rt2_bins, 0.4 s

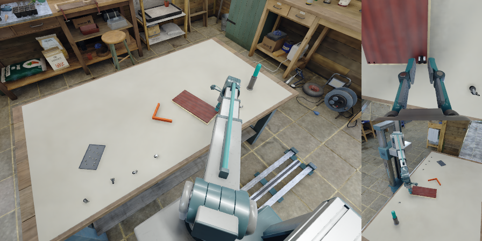R 525 -485 49, 17 5 -98, 31 -95 0, 24. Base. Camera 18 130 902, 51 -33 -79, -54 -84 0

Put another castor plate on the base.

0 118 113 140 126 157 134 192 128 128 128
